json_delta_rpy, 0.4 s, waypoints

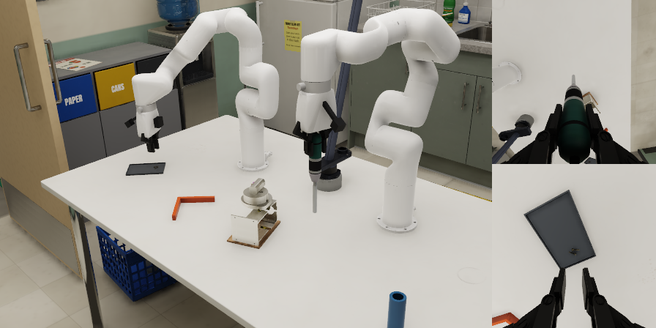R 341 -601 107, -5 0 -100, -92 -39 4, 24. L 403 280 371, 1 1 -100, 97 -24 1, 33. Camera 1446 1161 953, -61 -67 -42, -73 69 -5

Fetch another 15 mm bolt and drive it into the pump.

{"right": {"position": {"x": -1.9, "y": -19.2, "z": -54.9}, "rotation": {"roll": 0.1, "pitch": -2.4, "yaw": -6.1}}, "left": {"position": {"x": 0.0, "y": 0.0, "z": 1.1}, "grip": 0.00}}
